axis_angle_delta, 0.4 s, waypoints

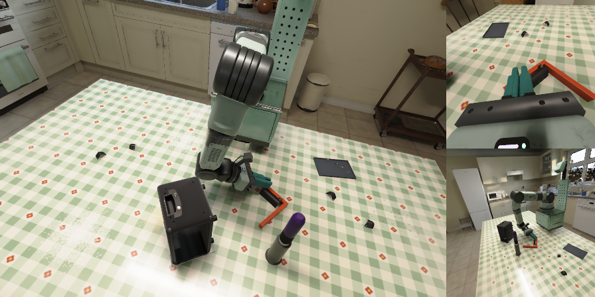R 266 141 48, -31 87 -38, 92 38 11, 6. Camera 764 76 651, -70 -14 -70, -28 95 9

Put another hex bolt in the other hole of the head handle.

position: 0.0 0.0 -0.5; rotation: 0.11 -0.99 0.04 0.6; gripper: 0.0
